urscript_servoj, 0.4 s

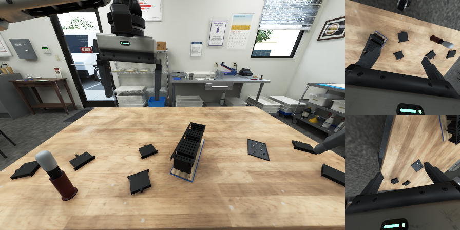R joints 123 78 -86 134 -81 97 -84, 347 -282 294, 42 0 -91, 58 77 27, 110. L joints 142 37 -108 91 -50 108 -113, 381 188 396, -4 6 -100, -24 97 7, 110. Torso joints 336. Base. Camera 129 22 479, 87 22 -45, 24 -97 0
servoj([2.1421, 1.3575, -1.5043, 2.3363, -1.4123, 1.6928, -1.4578]) # right
rq_move(0) # right
servoj([2.4706, 0.6466, -1.8812, 1.5937, -0.8707, 1.8882, -1.9739]) # left
rq_move(0) # left
set_torso([0.336])
set_base([0.000, 0.000, 0.0000])

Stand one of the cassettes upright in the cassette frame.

servoj([2.5065, 0.8654, -2.0643, 1.7519, -1.0110, 1.8949, -1.8083]) # left
